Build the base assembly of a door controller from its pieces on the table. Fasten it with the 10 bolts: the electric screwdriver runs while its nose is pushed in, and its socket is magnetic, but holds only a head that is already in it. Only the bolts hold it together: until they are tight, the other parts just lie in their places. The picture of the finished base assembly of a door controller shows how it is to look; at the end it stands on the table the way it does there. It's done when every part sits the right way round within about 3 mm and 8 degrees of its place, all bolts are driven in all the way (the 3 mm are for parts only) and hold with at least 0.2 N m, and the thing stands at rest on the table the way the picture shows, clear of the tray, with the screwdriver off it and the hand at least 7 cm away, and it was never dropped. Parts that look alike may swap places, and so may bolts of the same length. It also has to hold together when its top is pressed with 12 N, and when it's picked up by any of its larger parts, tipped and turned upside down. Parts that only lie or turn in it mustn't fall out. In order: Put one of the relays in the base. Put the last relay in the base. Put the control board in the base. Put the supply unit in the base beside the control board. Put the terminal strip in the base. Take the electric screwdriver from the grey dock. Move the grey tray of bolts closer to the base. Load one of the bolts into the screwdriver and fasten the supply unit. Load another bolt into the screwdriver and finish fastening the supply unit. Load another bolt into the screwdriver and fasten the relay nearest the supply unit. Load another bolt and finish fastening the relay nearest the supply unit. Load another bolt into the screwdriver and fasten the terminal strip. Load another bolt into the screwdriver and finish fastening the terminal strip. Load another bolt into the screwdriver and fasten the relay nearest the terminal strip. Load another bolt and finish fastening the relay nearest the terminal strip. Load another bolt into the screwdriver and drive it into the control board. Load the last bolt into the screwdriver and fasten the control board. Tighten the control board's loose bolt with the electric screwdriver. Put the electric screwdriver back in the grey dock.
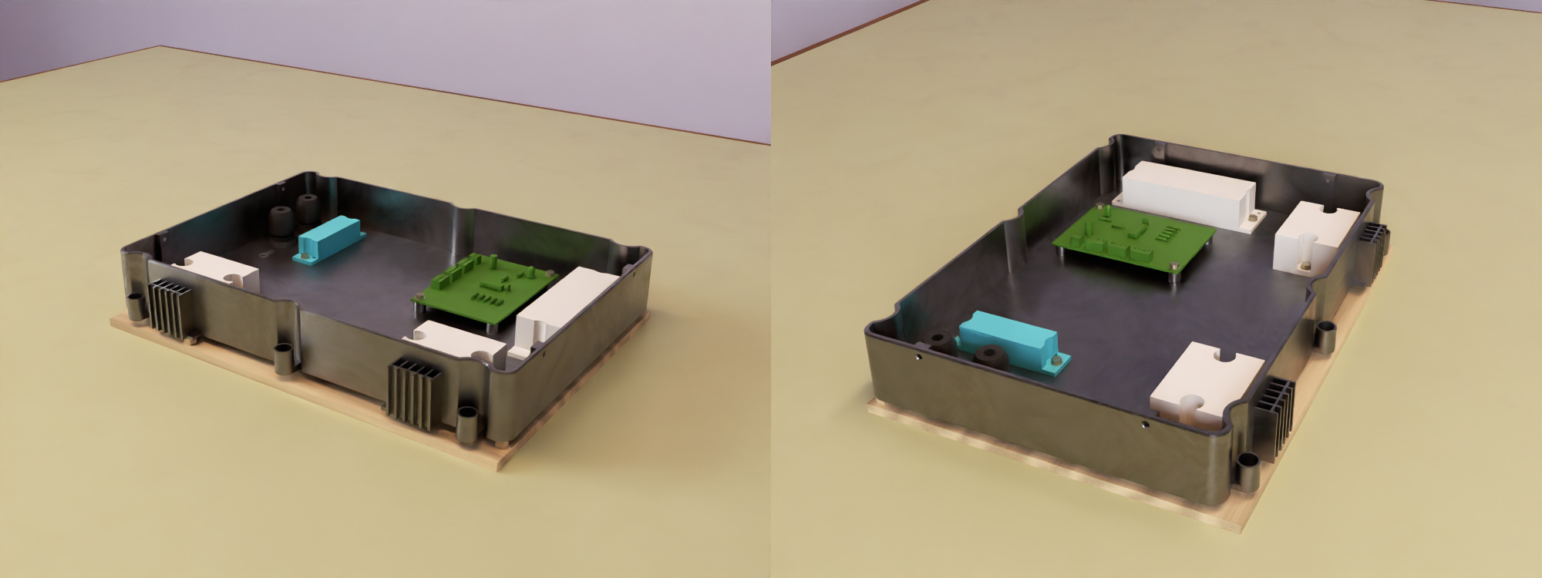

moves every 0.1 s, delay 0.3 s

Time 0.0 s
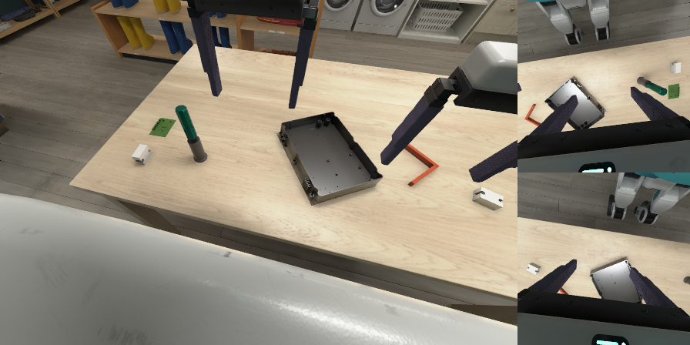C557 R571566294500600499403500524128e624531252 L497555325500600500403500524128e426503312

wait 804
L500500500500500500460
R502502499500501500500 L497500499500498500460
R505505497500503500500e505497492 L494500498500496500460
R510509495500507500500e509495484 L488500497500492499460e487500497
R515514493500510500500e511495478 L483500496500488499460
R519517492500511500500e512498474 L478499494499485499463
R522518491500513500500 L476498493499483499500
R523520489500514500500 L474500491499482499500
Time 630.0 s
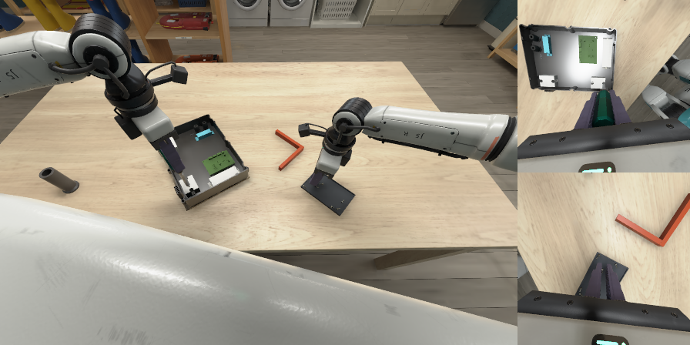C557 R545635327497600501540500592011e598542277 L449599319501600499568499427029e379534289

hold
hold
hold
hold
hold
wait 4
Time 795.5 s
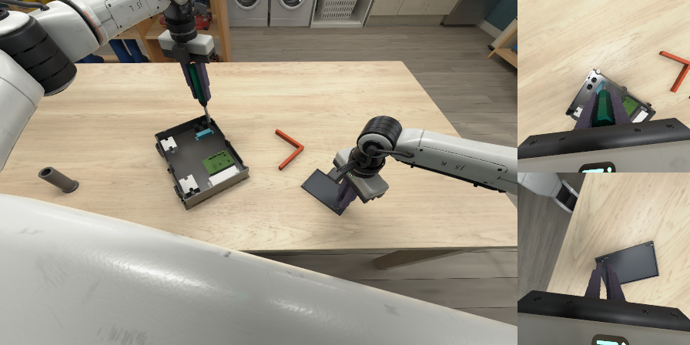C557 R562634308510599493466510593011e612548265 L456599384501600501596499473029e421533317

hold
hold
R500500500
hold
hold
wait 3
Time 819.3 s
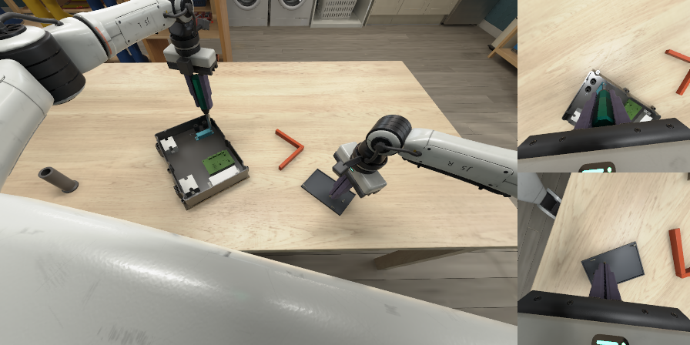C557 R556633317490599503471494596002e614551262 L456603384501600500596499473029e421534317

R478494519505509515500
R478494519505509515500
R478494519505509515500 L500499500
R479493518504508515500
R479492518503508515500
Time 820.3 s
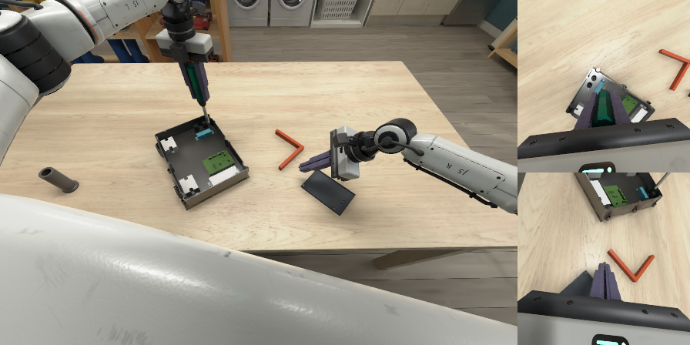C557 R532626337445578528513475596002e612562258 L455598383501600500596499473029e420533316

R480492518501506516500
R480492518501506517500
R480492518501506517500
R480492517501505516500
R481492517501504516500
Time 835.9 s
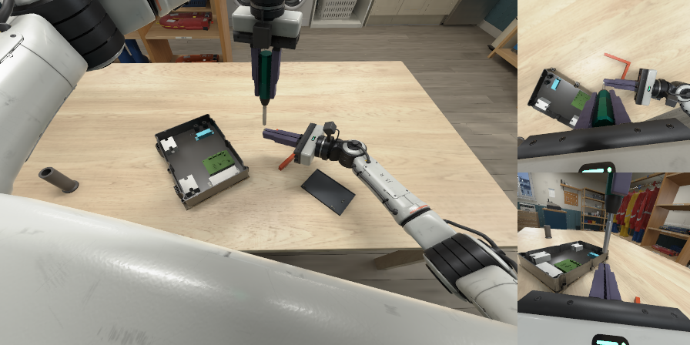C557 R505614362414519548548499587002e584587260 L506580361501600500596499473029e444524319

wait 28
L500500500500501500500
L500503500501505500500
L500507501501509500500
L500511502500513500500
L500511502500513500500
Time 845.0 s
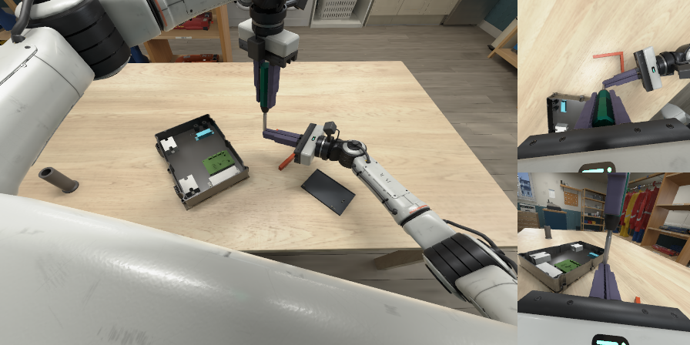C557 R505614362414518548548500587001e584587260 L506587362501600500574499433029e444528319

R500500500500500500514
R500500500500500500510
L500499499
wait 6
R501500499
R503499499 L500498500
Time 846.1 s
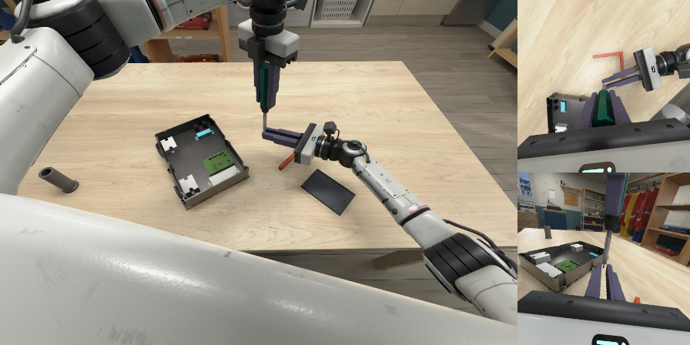C557 R505614362414518548548500587011e584587260 L506587362501600500574499433029e444528319

R506499497 L498496500
R509499495499500499500 L494493500
R512501492496500496500 L485493499
R514504489493500494500 L475495499
R513506486490499492500 L463499499
R511508486488499490500 L454504499
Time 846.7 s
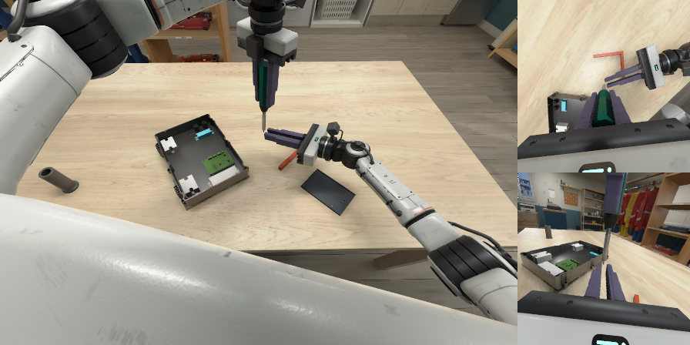C557 R508614361414520547549501587011e589586258 L504585362501600500574499433029e440527319

R510509486486499489500 L450507498
R511509485486499488500 L450507498
R512509484486500488500 L450507498
R512509485486500488500 L450506498
R512509485486501488500 L450506499
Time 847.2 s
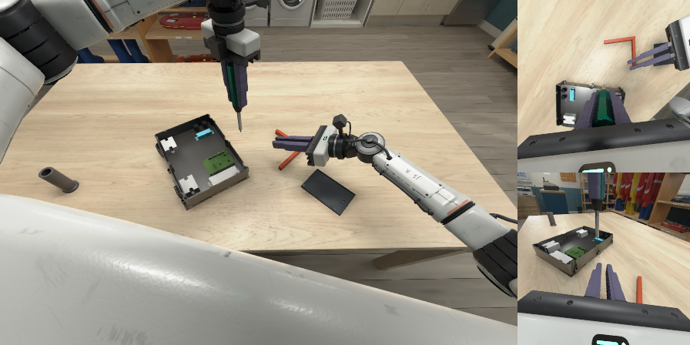C557 R515618353420545540549511587011e602574260 L481587361502600501574499433029e418529316

R512509485487501487500e505473513 L449506499e466500482
R512510484487501487500 L448507498
R512509485487502487500 L449507496
R512508485487502487500 L451507497
R513507485487502487500 L453508499
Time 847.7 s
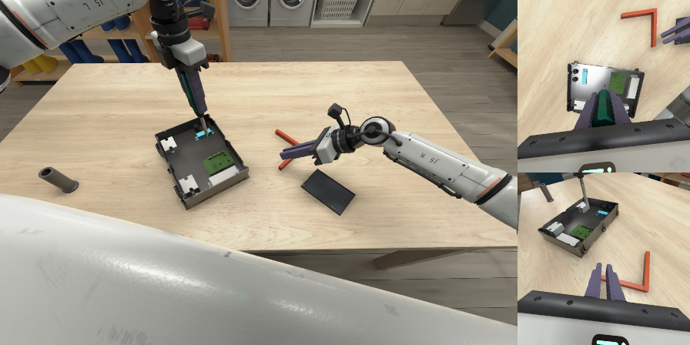C557 R521623345434570526554520582011e606560266 L453591361502600500574499433029e397531306

R514508485488502486500 L460509499
R514508484488502486500 L468509499
R513507484488502486500 L479508499
R514507485489503486500 L489506500
R514507485489503485500 L496502500
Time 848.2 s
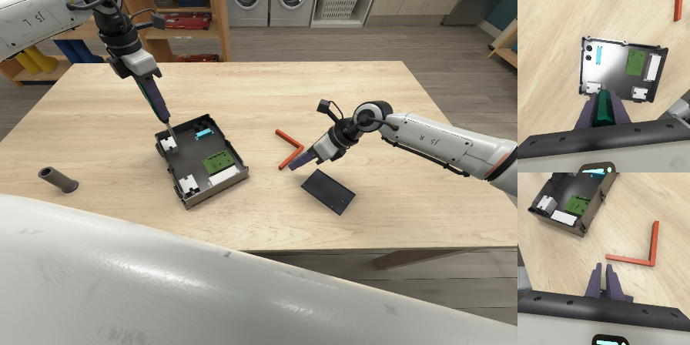C557 R528628337455589509563524574011e602551272 L428596360502600500574499433029e385533296

R514506485490503485500
R513505486491503486500
R512505487492502488500
R509504490494502491500
R505502494496501494500
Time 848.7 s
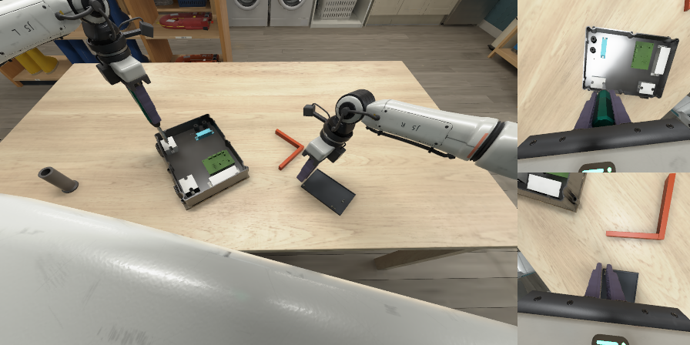C557 R536632329481598492573520565011e595546278 L424598360501600500574499433029e384533295

R503500497497500497500
R501500499499500499500 L500499500
hold
hold
hold
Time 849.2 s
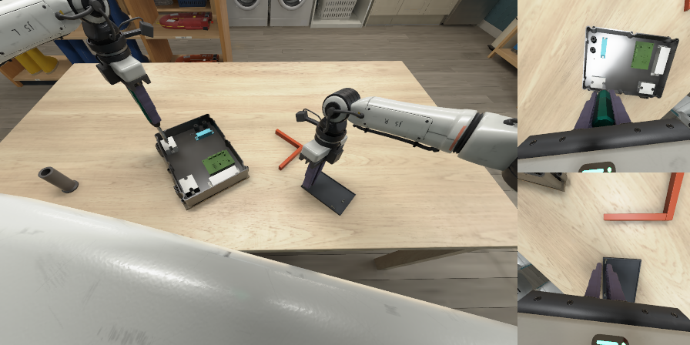C557 R539633325493598483577516562011e591545281 L424598360501600500574499433029e384533295

hold
hold
hold
hold
hold
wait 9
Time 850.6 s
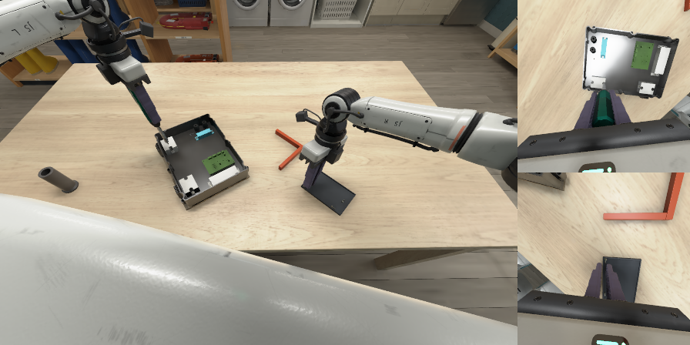C557 R539634325493598484577516562011e591545281 L424598360501600500574499433029e384533295

hold
hold
hold
hold
hold
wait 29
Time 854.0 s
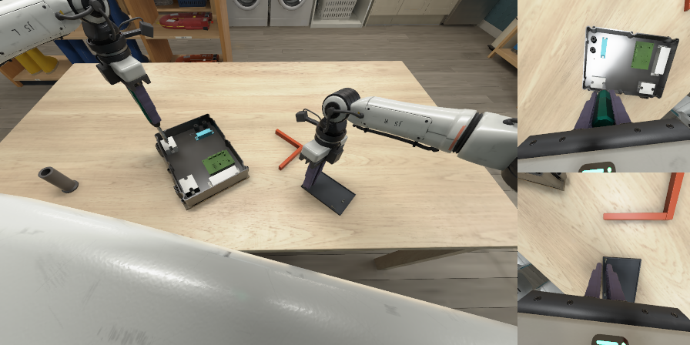C557 R539634325493598484577516562011e591545281 L424598360501600500574499433029e384533295

hold
hold
hold
hold
hold
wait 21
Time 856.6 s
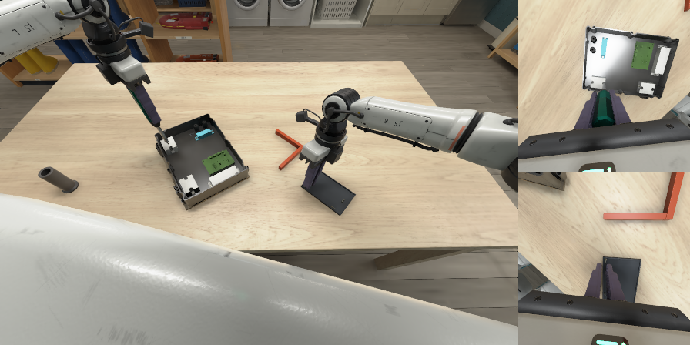C557 R539634325493598484577516562011e591545281 L424598360501600500574499433029e384533295

hold
hold
hold
hold
hold
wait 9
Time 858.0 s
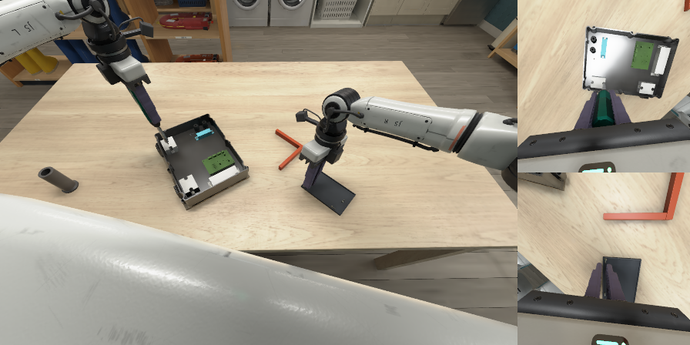C557 R539634325493598484577516562011e591545281 L424598360501600500574499433029e384533295

hold
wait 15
R499502500501500501500 L500503500
R499504501502499502500 L500507500
R499507502503498503500 L500512500
R498510502504498503500 L500514500
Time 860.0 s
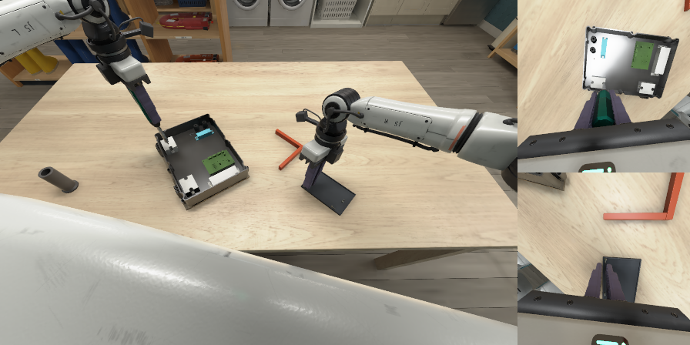C557 R539634325493598484577516562011e591546280 L424598360501600500574499433029e384534295

R499510501503498503500 L500511500
R499508501502499502500 L500507500
R499506501 L501504499
R500504500501500500496 L501502498
L500501500
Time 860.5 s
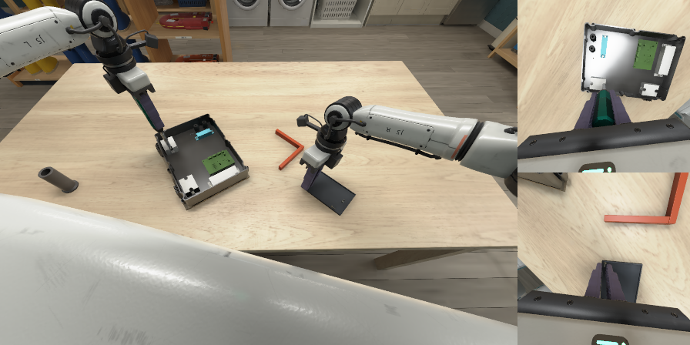C557 R539638326488599489574516565011e593548279 L424605360501600500574499433029e384535295

R500500500500500500496 L500500502
L499499501
R500500500500500500497 L499499499
L500499499
L501500500
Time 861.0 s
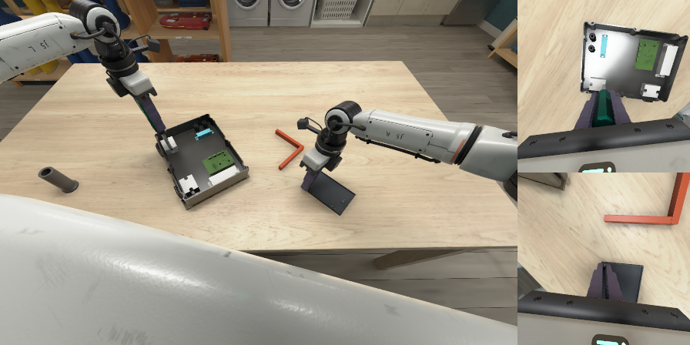C557 R538639326488599490574516565007e593549278 L424606360501600500574499433029e384536295

L501500501
L499499501
L499499500
L500500498
L501500499
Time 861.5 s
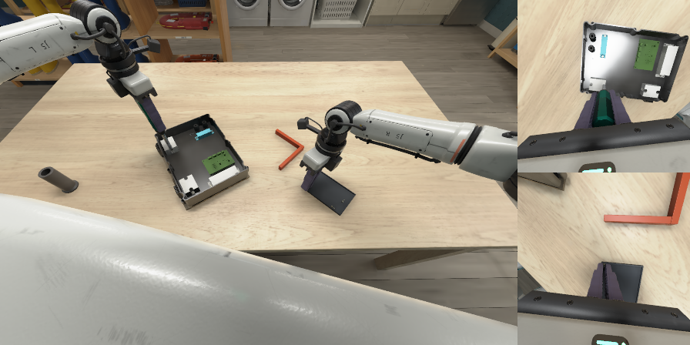C557 R538639326488599490574516565006e593549278 L424606360501600500574499433029e384536295

L501500501
hold
L500500500
L499500499
L499501499
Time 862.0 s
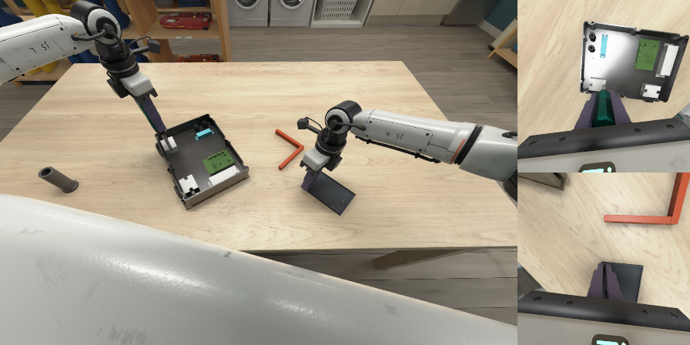C557 R538639326488599490574516565006e593549278 L424607360501600500574499433029e385536295

hold
hold
hold
hold
hold
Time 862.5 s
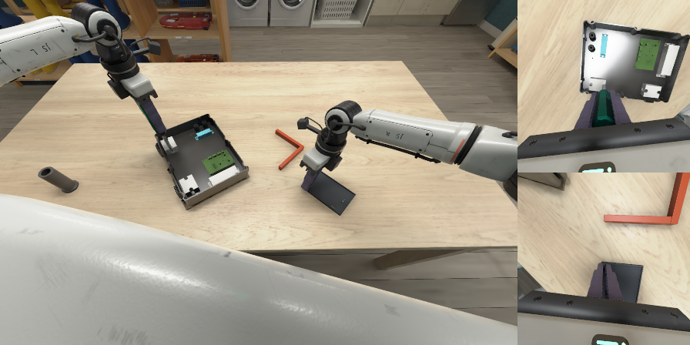C557 R538639326488599490574516565006e593549278 L424608360501600500574499433029e384536295

hold
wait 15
L500500500
L500502500
L500504500
R502499501 L500506500
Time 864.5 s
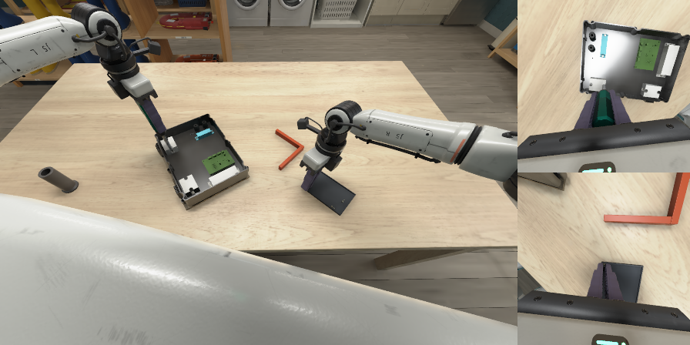C557 R538639326488599490574516565006e593549278 L424608360501600500574499433029e384536295

R504498502 L500506500
R506498504 L500506500
R507499505 L500506500
R507501505 L500506500
R505501504
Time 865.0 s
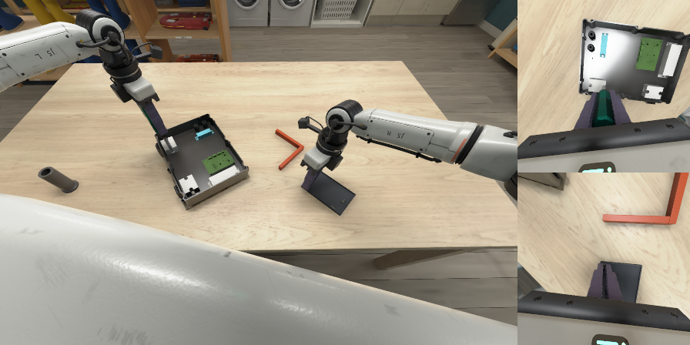C557 R539639326488599490574516565006e594548278 L424610360502600500574499433029e385537295

R502501502 L500505500
R501501501500500500505
hold
hold
hold
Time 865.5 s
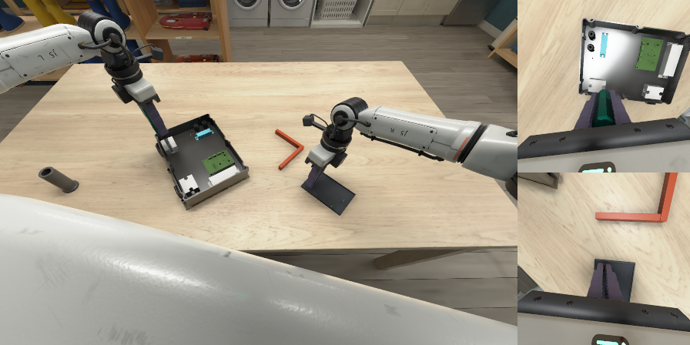C557 R542639328488599490574516565006e594549278 L424611360501600500574499433029e385537296

hold
R500500500 L500505499
R500500499501500498500
R501500499503500496500
R501500499505499495500
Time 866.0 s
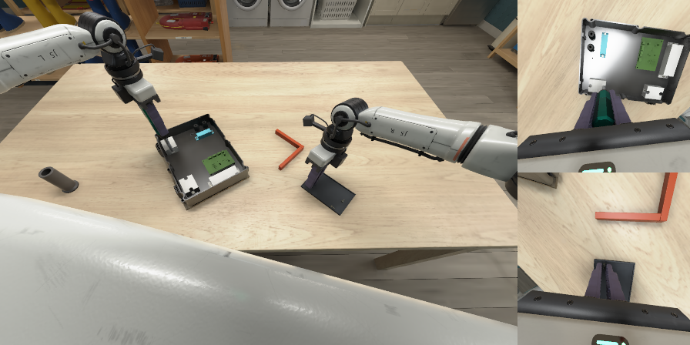C557 R542639328488599490574516565011e594549278 L424611360501600500574499433029e385537296

R501500498505500494500 L499505500
R501501498505500494500
R501502499504500496500 L500505500
R501502500502500498500
R501502500
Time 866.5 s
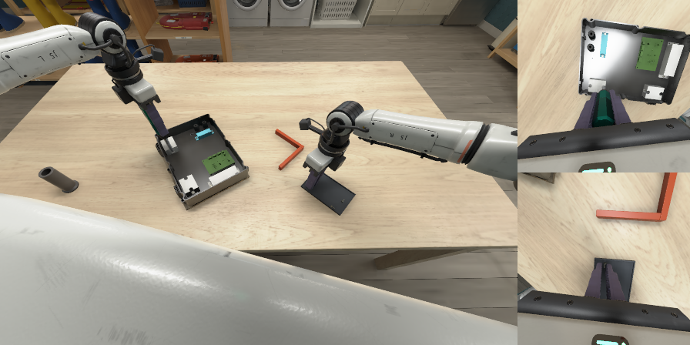C557 R543639327496600497575505566011e595546279 L424611360502600500574499433029e384537296

R500502500500500499500
R500501500500500499496
R500500500500500500500
hold
R499500501500500500497
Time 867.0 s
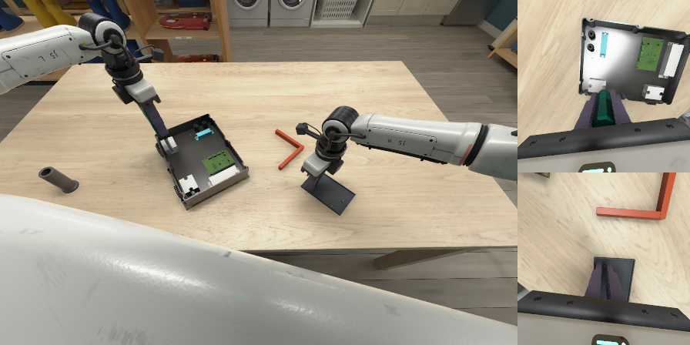C557 R543640327500600500575500566011e594546279 L424611360501600500574499433029e385538296

hold
R500501500
hold
hold
hold
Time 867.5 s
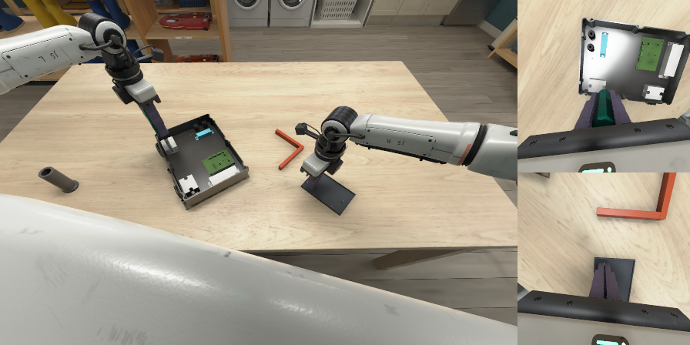C557 R543640327500600500575500566002e595546279 L424611360501600500574499433029e385538296

hold
L500505500
hold
hold
hold
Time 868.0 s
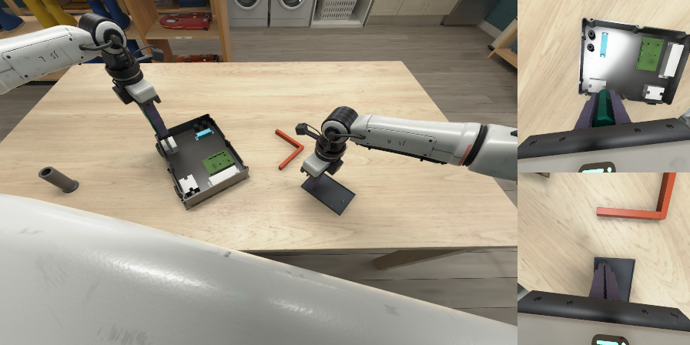C557 R543640327500600500575500566002e595546279 L424611360501600500574499433029e385538296

L500505500
hold
hold
hold
hold
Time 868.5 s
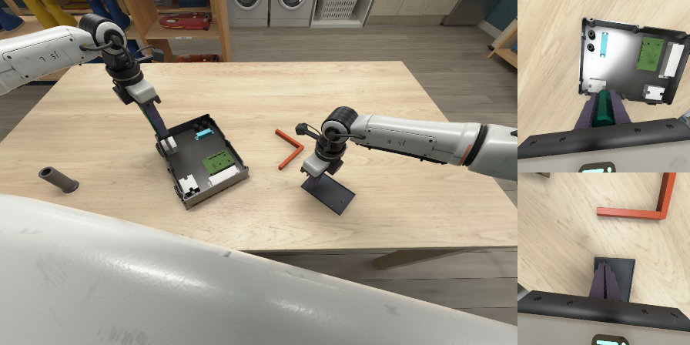C557 R543640327500600500575500566002e595546279 L424612360501600500574499433029e385538296

hold
hold
L500505499
hold
hold
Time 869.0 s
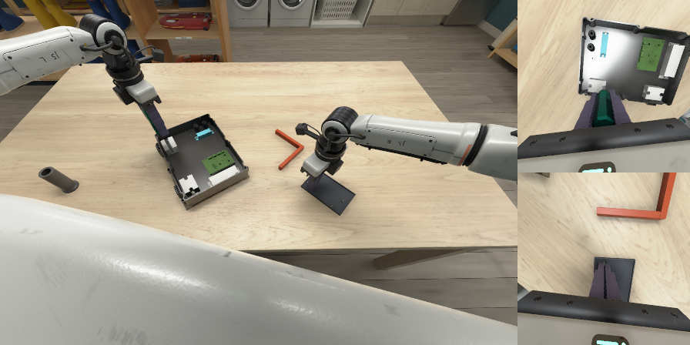C557 R543640327500600500575500566002e595546279 L424612360501600500574499433029e385538296

hold
hold
hold
hold
hold
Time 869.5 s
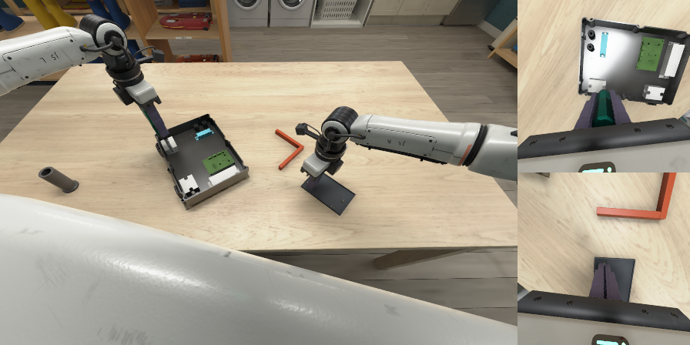C557 R543640327500600500575500566002e595546279 L424612360501600500574499433029e385538296

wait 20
R500499500 L500504500
R500497500 L500502500
R499493501500500501500 L500499500
R497488504502500502500 L500493500
R494486507504500504500 L499484499
R490486510507499507500 L498470497e497488497
R487488513510499510500 L496466494
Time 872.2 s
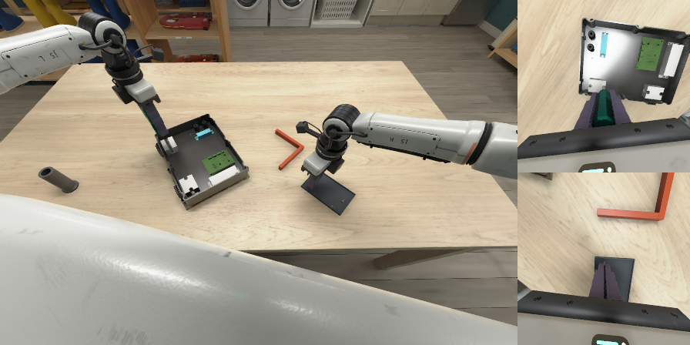C557 R543637327498600501575500566002e596544278 L424611359501600500574499433029e385537295

R483492515511499512500 L494476493
R481494516512499513500 L495486494
R481492517513499513500 L497492497
R482492516513499513500
R482493517513499513500
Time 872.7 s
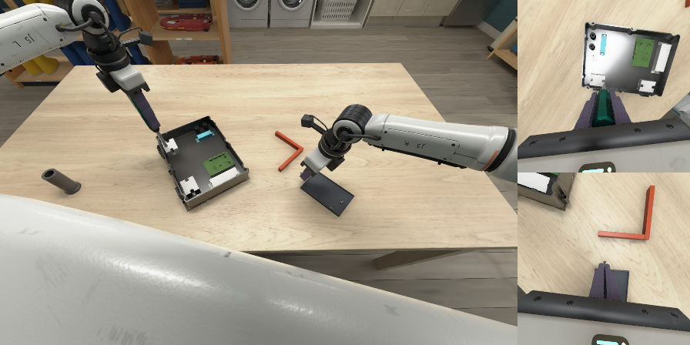C557 R535633335480596519573502568002e602546274 L422600357501600500574499433029e382535292

R482493517513500513500
R482492517513500513500
R482491516513499512500
R483492516513499512500
R484491517513499513500
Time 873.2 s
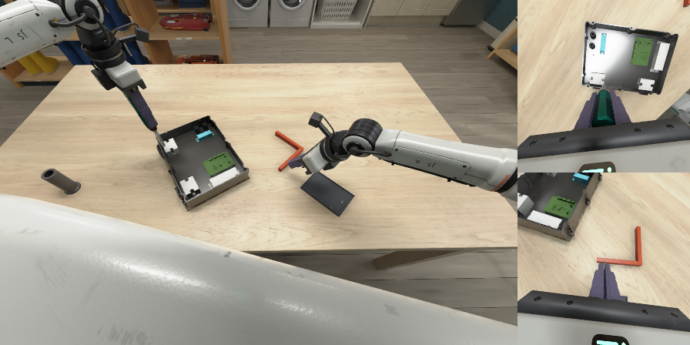C557 R525629344458581540572503569002e607552268 L421600357501600500574499433029e382535292

R484491516513500513500e501519494
R483490516514500512500 Le500500500
R483490515514499512500
R483489515513500512500
R484491515513500512500e490529494 L500501499
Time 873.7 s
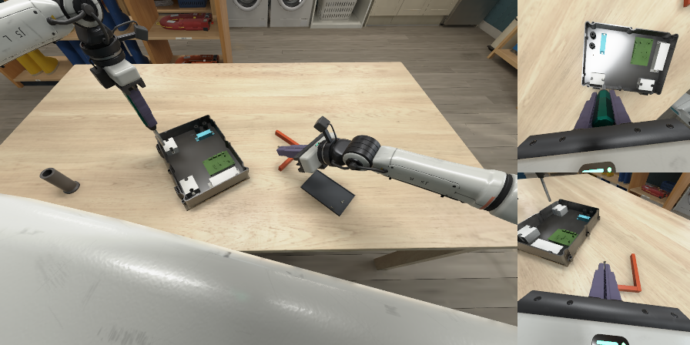C557 R516622353441557557571502571002e607560264 L421598357501600500574499433029e382534292

R485490515513500512500 Le500500500
R488491513512500511500
R490491510510500509500
R493496506506500506500
R495498504504500504500
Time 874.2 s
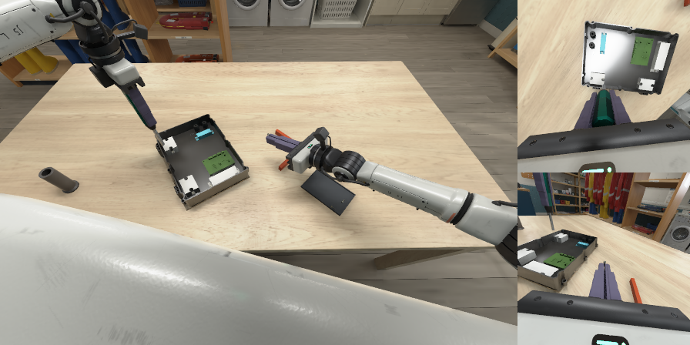C557 R507617361431527567570500572002e600572263 L421598357501600500574499433029e382534292

R498499502
hold
hold
hold
hold
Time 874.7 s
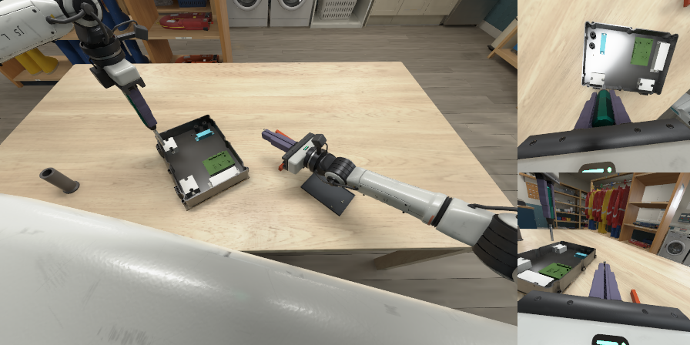C557 R505615363429518568570500572002e597574264 L421598357501600500574499433029e382534292

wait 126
L501499500
L506498501
L513496501
L524493502
L533491503
L542488503
L547487503
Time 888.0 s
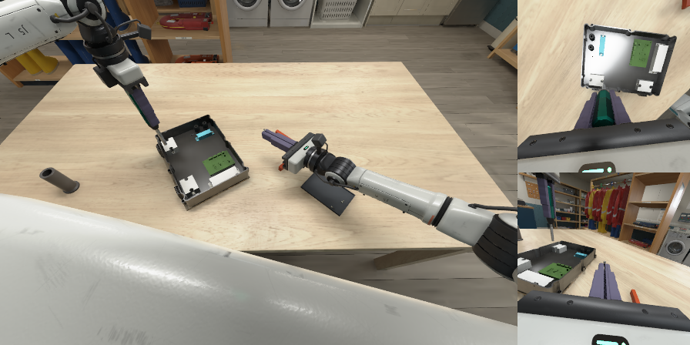C557 R505615363429518568570500572002e597574264 L425598357501600500574499433029e384534295

L549487504e528493522
Re501504499 L549487504
L550488503e533493521
Re502505499 L551489502
L550486503e537490517
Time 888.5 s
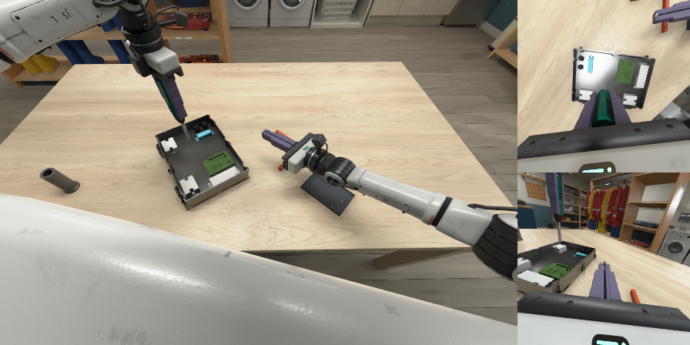C557 R505616363429518568570500572002e597575264 L450592359501600500574499433029e399533307

Re501503499 L549487503
L550484504
L551486501
L549489501
L547490502
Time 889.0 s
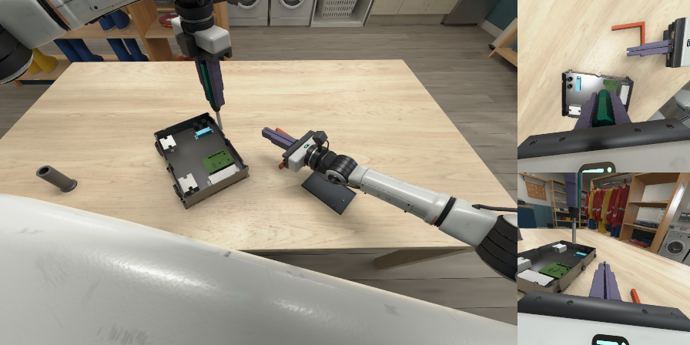C557 R505614363429518568570500572002e597574263 L477583361501600499574499433029e420525316

L539493502
L529497501
L517500501
L508502500
L503501500
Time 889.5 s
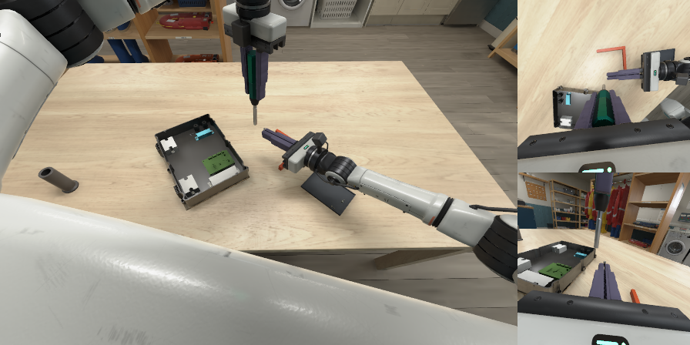C557 R505615363429518568570500572002e597574263 L502579361501600499574499433029e442523319

hold
hold
hold
hold
hold
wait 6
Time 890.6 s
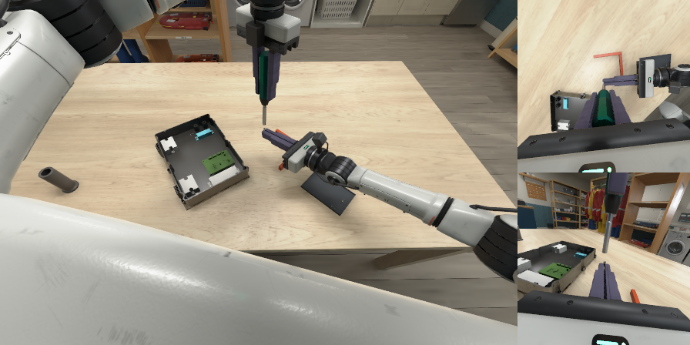C557 R505615363429518568570500572002e597574263 L505580361501600500574499433029e444523319

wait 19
L500500500
L500504501500501500500
L500509502500502500500
L501511502500503500500
L501511502500503500500
L501507502500503500500
L500503501500503500500
L500501500500504500500
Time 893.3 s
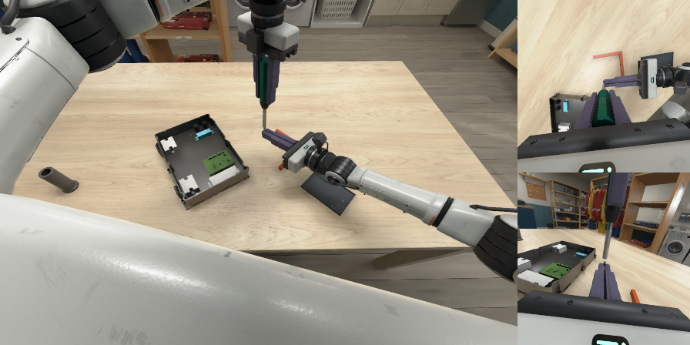C557 R505615363429518568570500572002e597574263 L506585362501600500571499430029e444525319

L499501499500506500500
L499501499500506500500
L499501499500506500500
L499500499500506500500
R500498500 L500500500500507500500
